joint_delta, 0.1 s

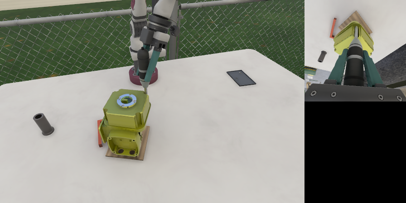R joints -6 12 103 -47 71 65, 398 -57 268, 17 -38 -91, 92 40 1, 36. Camera 866 -125 561, -74 15 -65, 22 97 -4

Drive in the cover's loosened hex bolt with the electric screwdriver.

R501497497500505493464
